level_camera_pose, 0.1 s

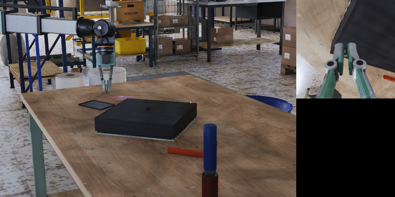R -173 429 1875, 0 98 -22, 99 2 11, 6. Base. Camera 583, -1 25 97, 100 2 0
R457607719500598478599502511006 B500500500

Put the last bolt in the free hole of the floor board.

R457608711495597476599503489000
